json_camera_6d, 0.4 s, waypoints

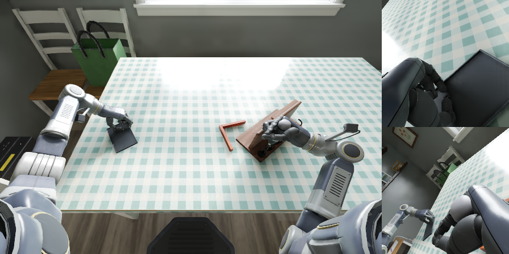R 232 9 511, -99 14 -8, -16 -79 60, 0, tips 15 21 124, 21 27 114, 6 39 74, -10 38 73, -22 37 72. L -312 11 740, 10 71 70, -95 27 -13, 3, tips 18 -34 106, 18 -60 108, 6 -43 74, -10 -40 66, -22 -39 60. Base. Head 0 53. Camera 598, 0 -60 -80
{"right": {"position": [0.232, 0.009, 0.511], "rotation": [-0.018, -0.600, -0.800, -0.156, -0.788, 0.595], "gripper": 0.000, "thumb": [0.015, 0.021, 0.124], "index": [0.021, 0.027, 0.114], "middle": [0.006, 0.039, 0.074], "ring": [-0.010, 0.038, 0.073], "little": [-0.022, 0.037, 0.072]}, "left": {"position": [-0.312, 0.011, 0.740], "rotation": [0.281, 0.651, -0.705, -0.954, 0.268, -0.133], "gripper": 0.003, "thumb": [0.018, -0.034, 0.106], "index": [0.018, -0.060, 0.108], "middle": [0.006, -0.043, 0.074], "ring": [-0.010, -0.040, 0.066], "little": [-0.022, -0.039, 0.060]}, "base": [0.000, 0.000, 0.000], "head": [0.000, 0.925]}

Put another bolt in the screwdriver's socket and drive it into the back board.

{"right": {"position": [0.232, 0.015, 0.518], "rotation": [-0.012, -0.605, -0.796, -0.157, -0.785, 0.599], "gripper": 0.000, "thumb": [0.024, 0.049, 0.116], "index": [0.024, 0.012, 0.100], "middle": [0.007, 0.040, 0.070], "ring": [-0.010, 0.040, 0.066], "little": [-0.021, 0.039, 0.059]}, "left": {"position": [-0.312, 0.013, 0.742], "rotation": [0.277, 0.648, -0.709, -0.956, 0.262, -0.134], "gripper": 0.004, "thumb": [0.017, -0.033, 0.108], "index": [0.018, -0.060, 0.108], "middle": [0.006, -0.043, 0.074], "ring": [-0.010, -0.040, 0.066], "little": [-0.021, -0.039, 0.060]}, "base": [0.000, 0.001, 0.000], "head": [-0.001, 0.925]}
